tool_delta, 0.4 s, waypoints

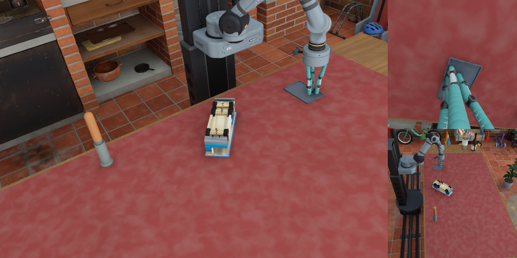R 395 889 1278, 0 100 0, -1 0 -100, 20. Base. Camera 906, -8 63 77, 99 13 0

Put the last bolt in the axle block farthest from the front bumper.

R500500500500500500491
